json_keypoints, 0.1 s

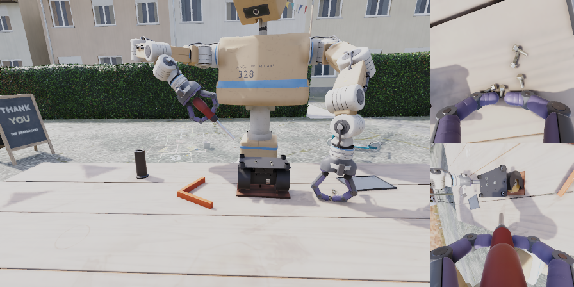R 388 -152 229, -2 70 -71, 0 -71 -70, 23, tips 0 -21 130, 0 19 130. L 489 240 -4, 0 -7 -100, 4 100 -7, 7, tips 0 11 127, 0 -12 129. Base. Camera 1163 54 366, -93 -23 -28, -24 97 -2
{"right": {"points": [391.0, -235.6, 314.3, 388.5, -136.2, 243.7, 388.4, -166.9, 213.6], "thumb": [0.0, -20.5, 129.8], "index": [0.0, 19.1, 130.2]}, "left": {"points": [489.2, 248.0, 115.4, 489.8, 253.2, -5.2, 488.6, 226.3, -3.4], "thumb": [0.0, 11.3, 126.8], "index": [0.0, -12.3, 128.9]}, "base": [0.0, 0.0, 0.000]}

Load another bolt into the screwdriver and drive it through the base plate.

{"right": {"points": [391.7, -235.6, 314.7, 389.0, -141.7, 238.8, 388.9, -161.9, 219.1], "thumb": [0.0, -7.1, 122.3], "index": [0.0, -2.7, 117.4]}, "left": {"points": [486.9, 248.3, 103.9, 487.2, 253.6, -16.8, 486.0, 226.0, -14.8], "thumb": [0.0, 10.8, 128.9], "index": [0.0, -8.5, 128.7]}, "base": [0.0, -0.1, 0.000]}
